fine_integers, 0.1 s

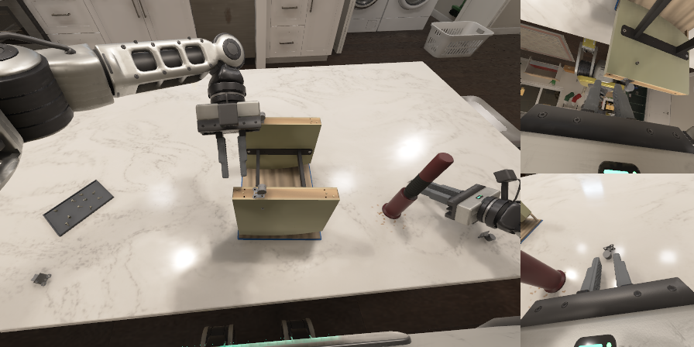R 412 -492 794, 80 34 -50, 39 -92 0, 22. L 367 26 977, -78 -3 -63, 5 -100 -1, 22. Base. Head -4 53. Camera 114 -5 1301, 60 -4 -80, -7 -100 0
41210,-49164,79384,-25108,-5054,-14462,2225,36726,2595,97745,28219,736,-13444,2226,0,0,0,-689,9234

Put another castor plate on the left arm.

41216,-49160,79335,-25108,-5047,-14461,2225,35877,7143,96492,28215,2343,-12660,2226,-23,-6,-3,-689,9222
